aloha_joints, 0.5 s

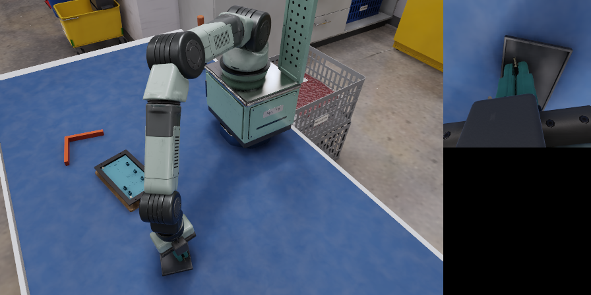R joints -29 72 18 72 -19 45 -43, 429 336 777, -12 -1 -99, 99 5 -12, 6. Camera 574 795 1602, -37 -62 -69, -86 51 0
[-0.500, 1.248, 0.319, 1.254, -0.335, 0.789, -0.751, 0.07]

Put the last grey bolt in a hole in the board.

[-0.498, 1.176, 0.285, 1.318, -0.339, 0.835, -0.716, 0.04]
